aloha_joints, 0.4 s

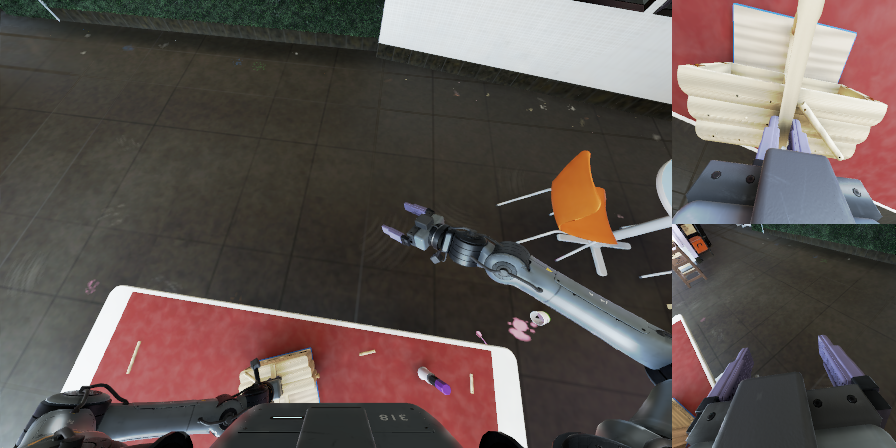R joints 25 69 -57 119 -13 -11 60, 478 -188 494, 60 60 -53, 71 -71 0, 94. L joints -3 50 -99 102 14 -52 -83, -21 223 164, -1 1 -100, -22 98 1, 17. Torso joints 773. Base. Head 0 69. Camera 216 0 1120, 36 0 -93, 0 -100 0
[-0.044, 0.873, -1.721, 1.786, 0.248, -0.915, -1.450, 0.18, 0.428, 1.205, -0.994, 2.084, -0.222, -0.199, 1.045, 1.00, 0.773, 0.000, 0.000, 0.000, -0.002, 1.200]

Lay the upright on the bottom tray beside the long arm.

[-0.043, 0.871, -1.718, 1.781, 0.242, -0.913, -1.447, 0.12, 0.427, 1.205, -0.994, 2.083, -0.222, -0.199, 1.044, 1.00, 0.773, 0.000, 0.000, 0.000, -0.003, 1.200]
